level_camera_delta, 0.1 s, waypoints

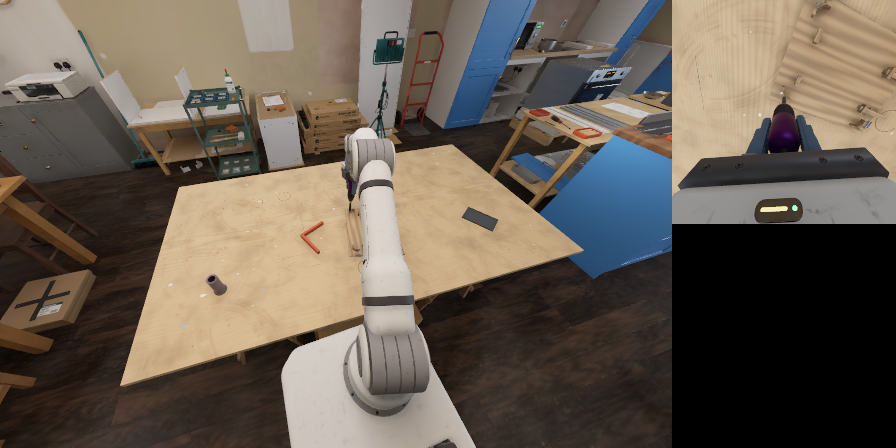R 71 656 808, 0 100 1, 49 1 -87, 35. Base. Head -19 48. Camera 824, 0 74 67, 100 0 0

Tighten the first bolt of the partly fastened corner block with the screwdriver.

R501503500500500500465 B500500500 E501500
